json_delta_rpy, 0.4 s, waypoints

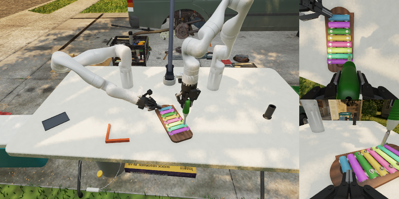R 352 -73 44, -7 89 -46, 100 8 0, 0. L 482 85 183, 0 0 -100, -41 91 0, 36. Camera 1209 -29 790, -78 -9 -62, -9 100 -3

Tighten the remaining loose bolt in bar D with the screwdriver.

{"right": {"position": {"x": 1.0, "y": -0.7, "z": -5.6}, "rotation": {"roll": -0.8, "pitch": 0.1, "yaw": -0.2}}, "left": {"position": {"x": 0.0, "y": -0.2, "z": -6.7}, "rotation": {"roll": -0.2, "pitch": 0.0, "yaw": -0.1}, "grip": 0.31}}
